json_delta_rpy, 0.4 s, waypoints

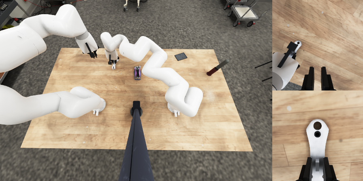R 499 231 42, -1 0 -100, 8 100 0, 19. L 378 317 261, 0 0 -100, -46 89 0, 12. Camera -104 1 782, 36 0 -93, 1 -100 0

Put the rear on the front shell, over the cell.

{"right": {"position": {"x": 0.1, "y": -0.1, "z": 0.4}, "grip": 0.00}, "left": {"position": {"x": 0.0, "y": -0.1, "z": 0.0}}}
